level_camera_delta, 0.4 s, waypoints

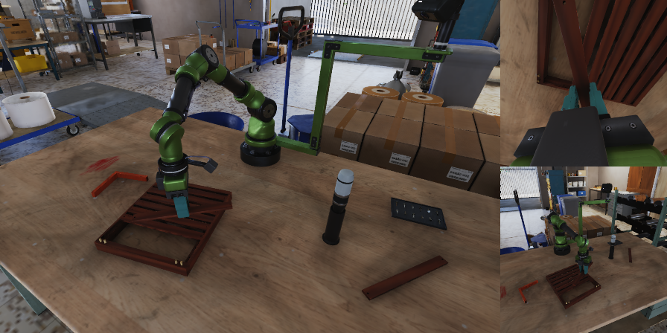R -172 479 533, 3 100 0, -17 1 98, 24. Camera 586, 0 54 84, 100 -1 0

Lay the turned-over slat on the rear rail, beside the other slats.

R417507479501554500497
